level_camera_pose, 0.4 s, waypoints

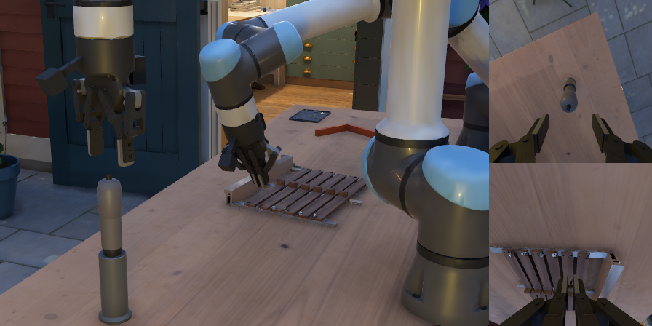R 35 436 1330, 28 91 32, -86 9 50, 6. L -180 257 904, 0 100 0, -71 1 70, 63. Camera 513, 0 29 96, 100 -1 0
R509609583528591532414509550006 L455564476500600500429501570063

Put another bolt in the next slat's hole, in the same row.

R508613579528591532414509550000 L455564476500600499429501571063
